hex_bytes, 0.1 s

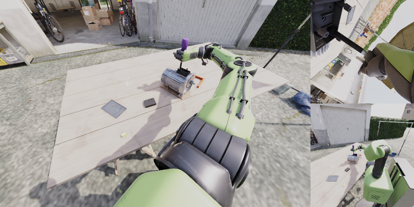R 132 305 681, -68 8 73, -72 8 -69, 0, tips 10 58 120, 19 46 119, 5 45 75, -9 35 65. Base. Head -48 50. Camera 567, 0 76 64, 100 0 0

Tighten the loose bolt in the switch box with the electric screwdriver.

800800800800800800FFF800800800800800800800800800800800800800800800800800
